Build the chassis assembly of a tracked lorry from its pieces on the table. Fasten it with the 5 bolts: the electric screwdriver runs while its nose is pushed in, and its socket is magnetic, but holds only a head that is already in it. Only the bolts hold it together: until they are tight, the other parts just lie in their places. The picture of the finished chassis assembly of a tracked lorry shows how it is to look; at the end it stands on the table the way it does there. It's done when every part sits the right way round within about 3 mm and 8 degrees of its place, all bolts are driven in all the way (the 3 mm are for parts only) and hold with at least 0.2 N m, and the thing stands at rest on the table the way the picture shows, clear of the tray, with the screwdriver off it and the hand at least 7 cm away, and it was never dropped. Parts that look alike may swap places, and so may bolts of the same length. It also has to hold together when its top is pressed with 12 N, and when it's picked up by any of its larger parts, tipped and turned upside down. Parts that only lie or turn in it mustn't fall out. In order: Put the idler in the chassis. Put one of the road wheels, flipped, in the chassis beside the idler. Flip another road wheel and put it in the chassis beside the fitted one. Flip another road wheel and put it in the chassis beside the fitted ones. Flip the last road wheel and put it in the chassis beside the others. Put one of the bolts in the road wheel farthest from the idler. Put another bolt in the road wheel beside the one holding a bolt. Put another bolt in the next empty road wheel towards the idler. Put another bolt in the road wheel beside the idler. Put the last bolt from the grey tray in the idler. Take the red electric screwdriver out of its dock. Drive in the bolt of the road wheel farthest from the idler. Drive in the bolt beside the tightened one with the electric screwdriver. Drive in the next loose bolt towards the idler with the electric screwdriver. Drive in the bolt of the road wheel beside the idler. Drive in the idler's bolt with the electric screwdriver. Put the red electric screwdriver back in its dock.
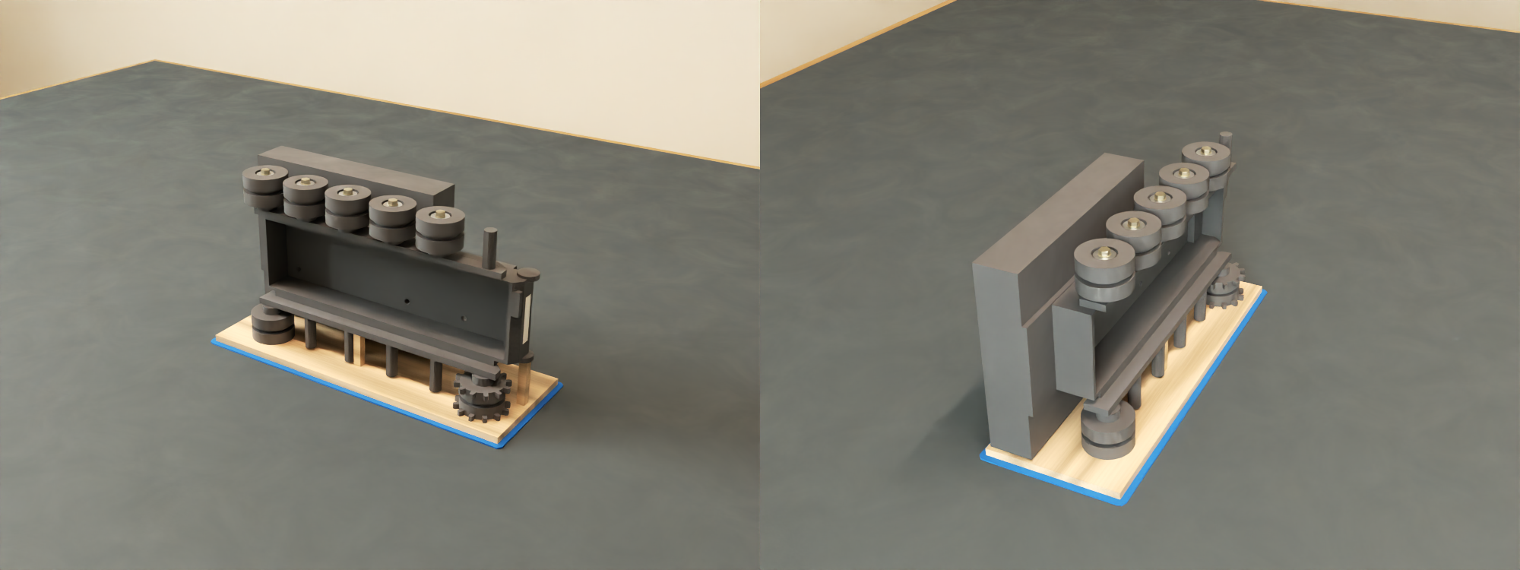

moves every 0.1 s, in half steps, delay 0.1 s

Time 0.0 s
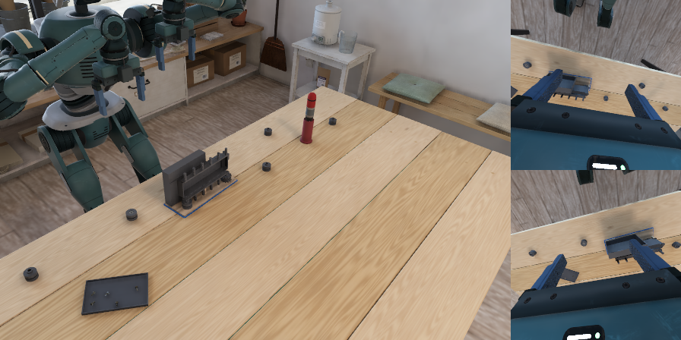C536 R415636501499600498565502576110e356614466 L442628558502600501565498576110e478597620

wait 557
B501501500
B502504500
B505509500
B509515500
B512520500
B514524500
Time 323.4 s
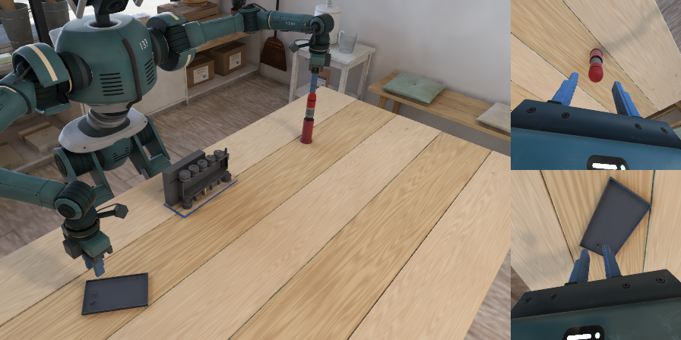C536 R412697406498600502578503438024e341632425 L554656587501600502514498599060e496614634

R494560494496502498500
R498536498
R500518500
R502508502
R500504502
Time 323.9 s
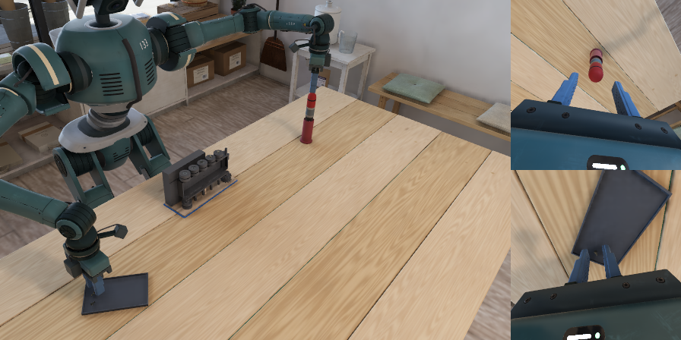C536 R412707405498600500577501437024e341634425 L554656587501600502514498599060e496614634

R500504502
hold
hold
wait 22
R500502500500500500488
R498506500500494500500
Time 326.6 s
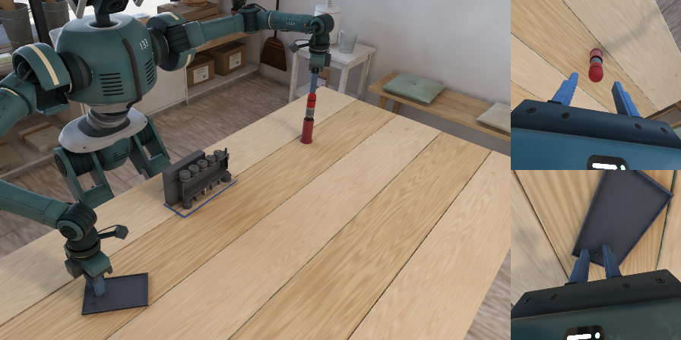C536 R412707405498600500577501437022e341635426 L554657587501600502514498599060e496614634

R498510502502490500500
R498512502502492500500
R500512502500496500500
R500508500
R500506500
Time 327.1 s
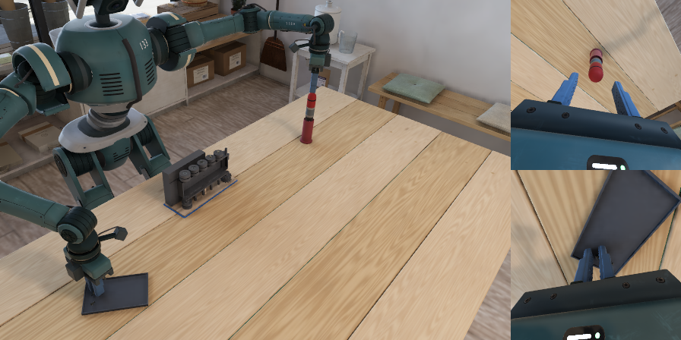C536 R412710406498600501581502441012e342635426 L554657587501600502514498599060e496614634

hold
R498504502
hold
R500500500
hold
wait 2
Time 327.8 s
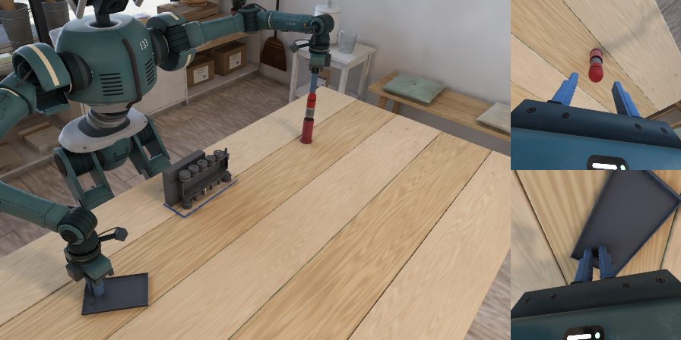C536 R412710406498600501581502441012e342636426 L554657587501600502514498599060e496614634

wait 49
R500500502
R500502500
R500502500500500500488
hold
hold
hold
R500496500
R500476500
R504452506502498500500
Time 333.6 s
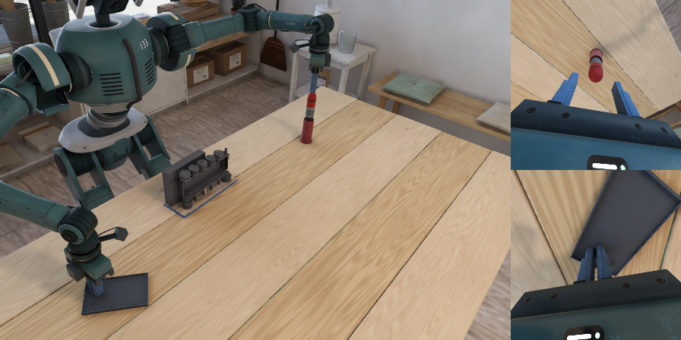C536 R412710406498600501581502441006e342636426 L554657587501600502514498599060e496614634

R513428523508492504500
R521420543518486505500
R534430568528480506500
R543446585537474508500
R550460597541470508500
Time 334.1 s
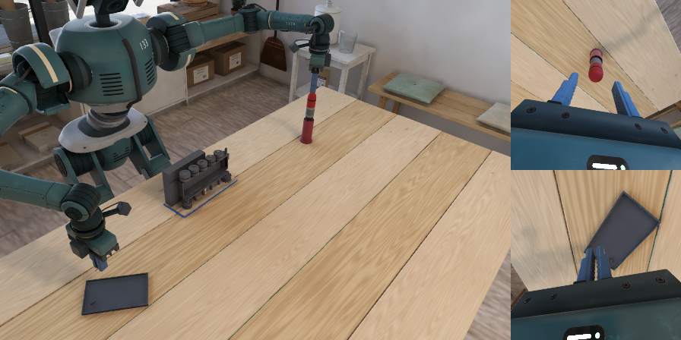C536 R417692417494599515587513452006e348632424 L554656587501600502514498599060e496614634

R554468599542470505500
R556470599542472503500
R556468597544472501500
R554466597544474499500
R552466597544474497500e571516512
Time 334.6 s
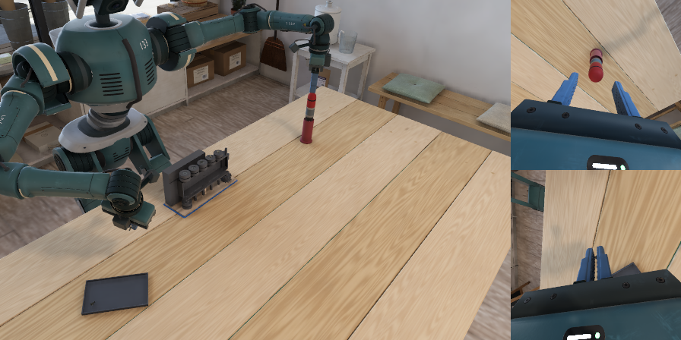C536 R432684442482586548595528485006e367637424 L554656587501600502514498599060e496614634

R550464599546476495500
R548462599548478493500
R552462599548480493500
R556462597546482491500
R554460597547484489500
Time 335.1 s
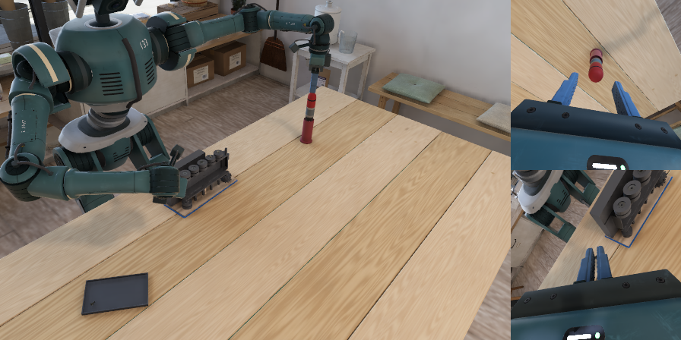C536 R445674469472561574596523516006e386644430 L554656587501600502514498599060e496614634

R552460595547486487500
R556468591547488487500
R553484579543490487500
R533514552530494492500
R513534523514498495500
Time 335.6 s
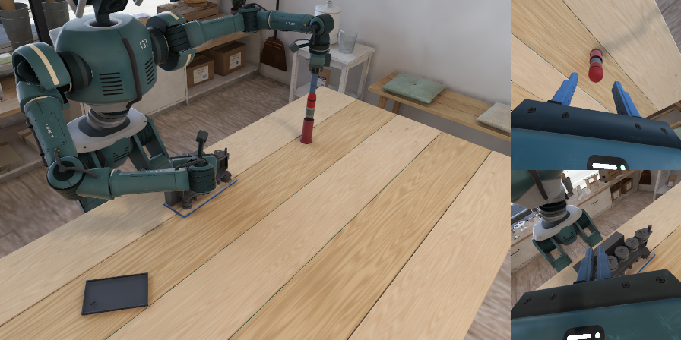C536 R459667492467530590594502534006e401653442 L554657587501600502514498599060e496614634

R502532506
R502520500500500500500
R502510500
R500508500
R500506498
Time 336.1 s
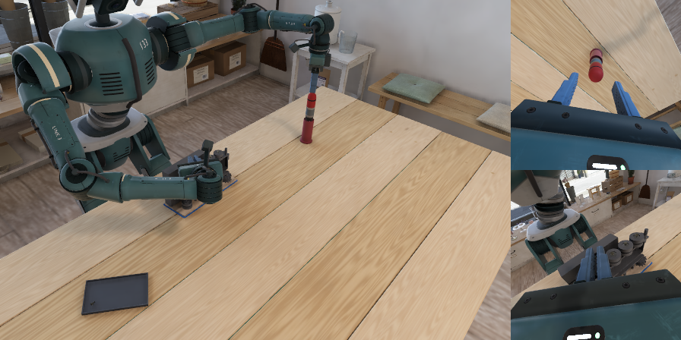C536 R460673494467527590594500534006e402655444 L554657587501600502514498599060e496614634

R500504498
R500502500
hold
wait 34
R502504498
R502508498
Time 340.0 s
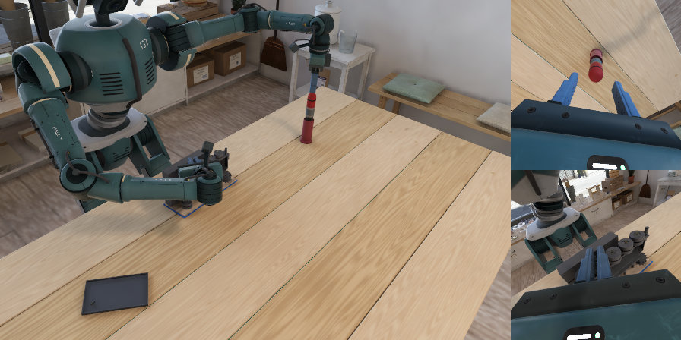C536 R460674494467527590594501534006e402655445 L554657587501600502514498599060e496614634

R502508500
R500506500
R500506500
hold
R500504500
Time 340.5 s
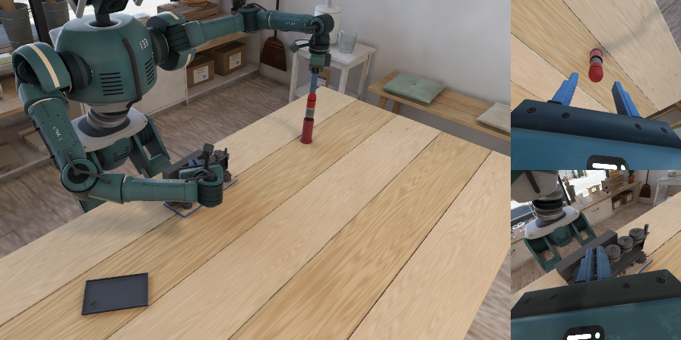C536 R460676493467527590594501534006e402655445 L554656587501600502514498599060e496614634

hold
R500502500
R500502500
R498504500
R498504498
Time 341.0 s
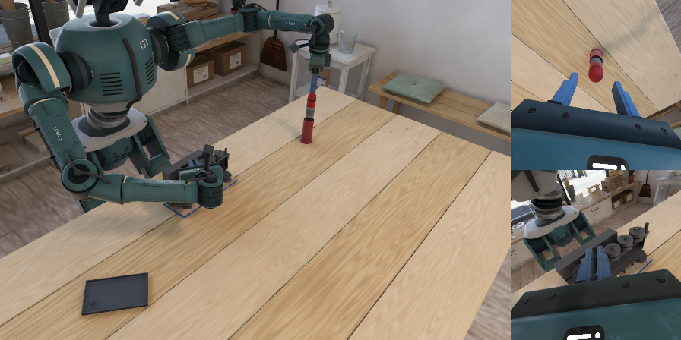C536 R460676493467527590594501534006e402656445 L554657587501600502514498599060e496614634

R500504498
R502504498
hold
hold
R500506500
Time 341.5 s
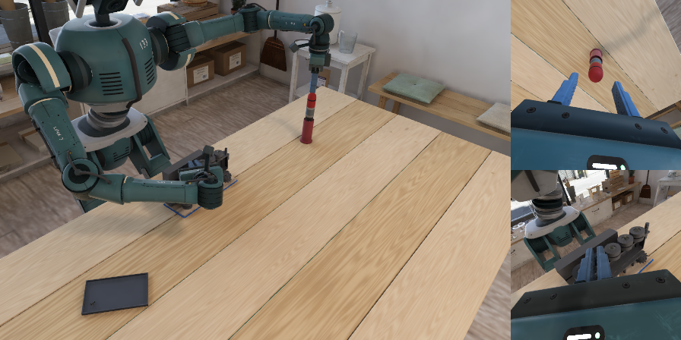C536 R460676493467527590594500534006e402656446 L554656587501600502514498599060e496614634

hold
hold
hold
hold
hold
Re499522512
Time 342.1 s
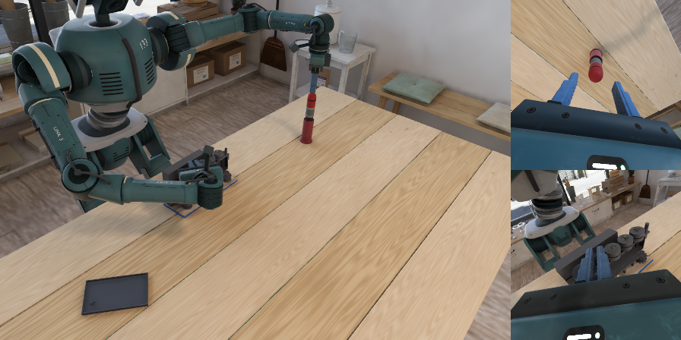C536 R460676493467527591594500534006e402656445 L554656587501600502514498599060e496614634

hold
hold
hold
hold
hold
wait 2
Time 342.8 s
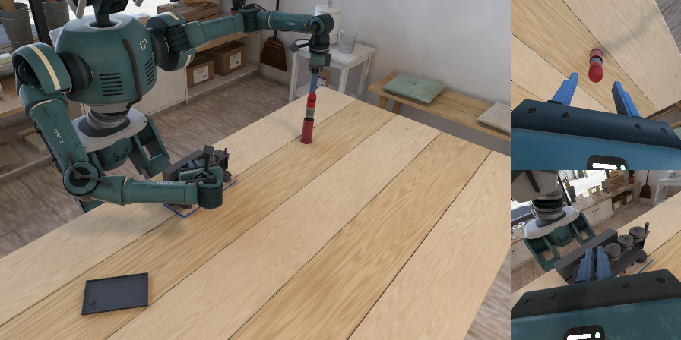C536 R460676493467527591594500534006e402658447 L554656587501600502514498599060e496614634

hold
hold
hold
hold
hold
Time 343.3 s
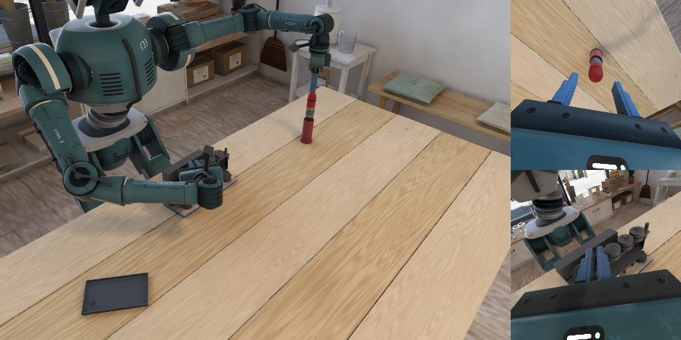C536 R460676493467527591594500534006e402658447 L554656587501600502514498599060e496614634

hold
hold
hold
hold
hold
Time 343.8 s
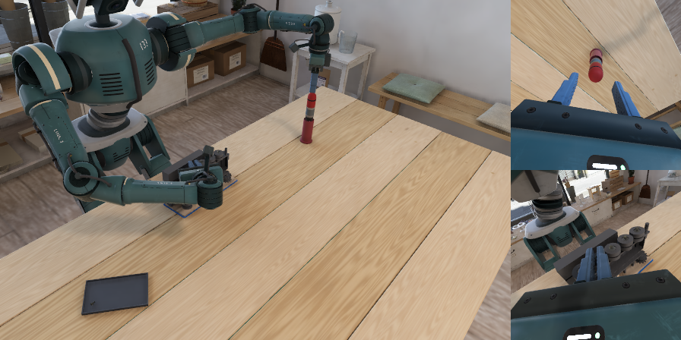C536 R460676493467527591594500534006e402658447 L554656587501600502514498599060e496614634

hold
hold
hold
hold
hold
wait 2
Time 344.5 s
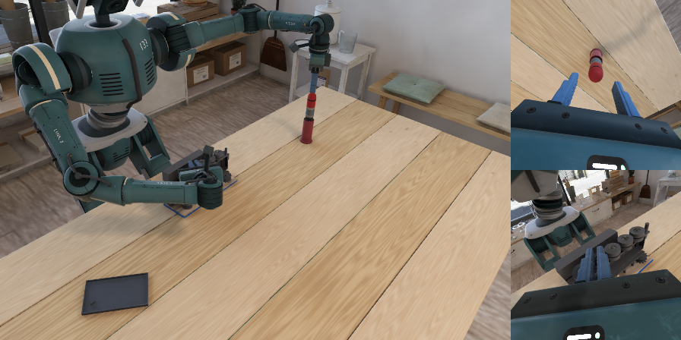C536 R460676493467527591594500534006e402658447 L554656587501600502514498599060e496614634

hold
hold
hold
hold
hold
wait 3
